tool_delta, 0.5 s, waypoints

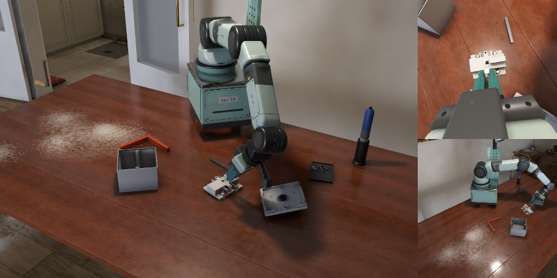R 80 738 1092, -38 80 46, 74 -3 67, 11. Camera 820, 0 49 87, 100 -1 0

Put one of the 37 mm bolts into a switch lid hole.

R496500503500500502489
